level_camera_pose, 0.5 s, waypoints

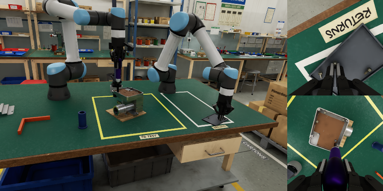R -130 245 1105, 2 100 -1, -45 1 -89, 34. L 508 516 1055, 0 100 0, -99 0 11, 3. Camera 544, 2 36 93, 100 -7 0
R468561526502600499455501411034 L627629514500600500401500511003

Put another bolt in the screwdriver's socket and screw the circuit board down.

R468562526503600499455501411024 L627629514500600500401500511000
